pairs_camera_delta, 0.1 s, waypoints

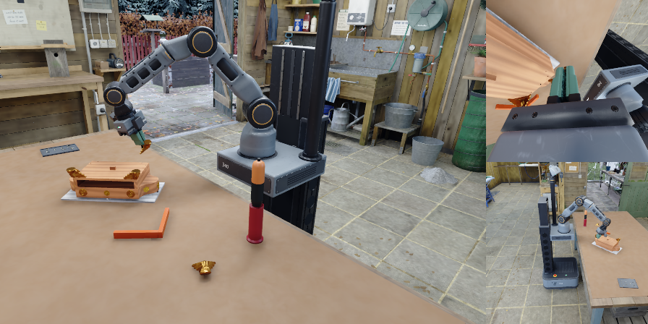R -377 -77 1185, 28 81 51, 45 -58 68, 3. Base. Camera 549, 3 -92 -39

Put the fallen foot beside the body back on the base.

position x=+3 y=+23 z=-28 rotation rx=-13.7 ry=-17.9 rz=-14.2 grip=-3 | base forward=+0 left=+0 turn_left=+0.0
